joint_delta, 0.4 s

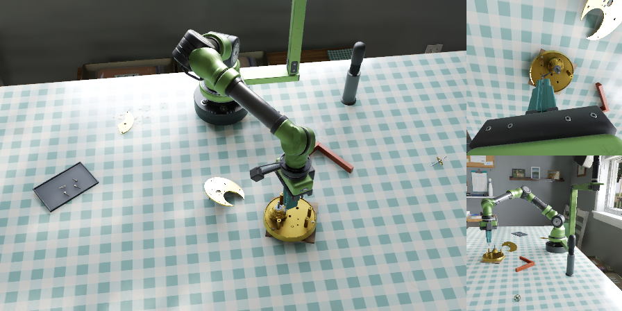R joints 25 50 64 86 -71 87 -88, 462 120 878, 0 0 -100, -96 -29 0, 2. Camera 1229 -98 1974, -64 7 -76, 11 99 0

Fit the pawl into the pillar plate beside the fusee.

R503505502503495497412499
